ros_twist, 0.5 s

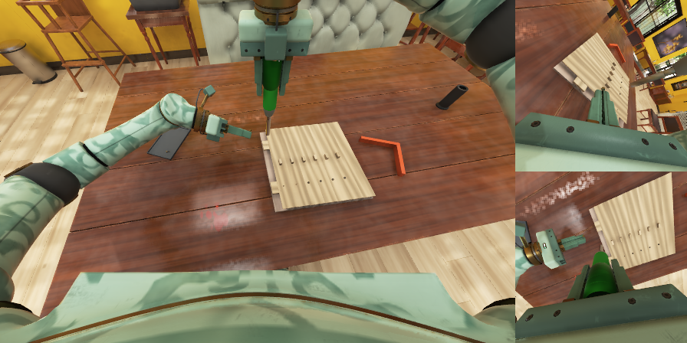R 509 -27 274, -1 -1 -100, 0 -100 1, 37. L 539 34 100, 1 -91 -41, -75 -28 60, 2. Base. Head 0 60. Camera 174 0 501, 50 0 -87, 0 -100 0

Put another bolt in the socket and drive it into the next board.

right_twist: {linear: {x: 0.000, y: 0.000, z: 0.000}, angular: {x: 0.00, y: 0.00, z: 0.00}}
right_gripper: {position: 0.020}
left_twist: {linear: {x: -0.034, y: -0.083, z: 0.013}, angular: {x: -0.32, y: -1.13, z: -0.39}}
left_gripper: {position: 0.000}
cmd_vel: {linear: {x: 0.000, y: 0.000}, angular: {z: 0.000}}
head: {pan: 0.00, tilt: 0.00}
